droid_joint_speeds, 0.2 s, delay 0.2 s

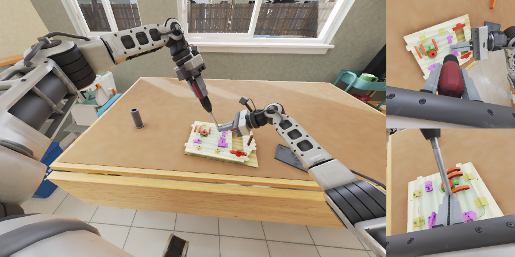R joints 56 8 -46 55 -90 69 -66, 561 55 75, 1 82 -58, 100 0 1, 1. L joints 100 35 -92 65 -59 82 5, 560 153 229, 1 -49 -87, -42 -79 45, 34. Torso joints 338. Base. Head 20 42. Camera 119 28 458, 70 25 -67, 34 -94 0

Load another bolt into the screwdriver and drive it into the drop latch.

[0.00, 0.00, 0.00, 0.00, 0.00, 0.00, 0.00, 1.00, 0.02, 0.00, 0.01, -0.05, 0.01, 0.05, -0.03, 1.00, 0.000, 0.000, 0.000, 0.00, 0.00, 0.00]
